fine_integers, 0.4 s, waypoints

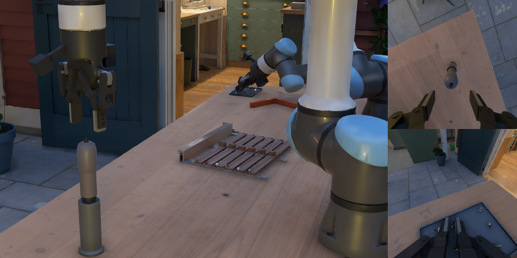R 621 -672 28, 69 -31 -66, -41 -91 -1, 11. L 511 643 256, 0 0 -100, 92 -39 0, 63. Camera 13 1418 513, 35 -89 -29, -93 -37 1
62113,-67197,2800,26547,-5758,12114,1097,51088,64293,25560,-26170,-17305,42,6257

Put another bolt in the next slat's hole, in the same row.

62099,-67207,2790,26554,-5763,12113,0,51078,64306,25560,-26170,-17307,44,6257
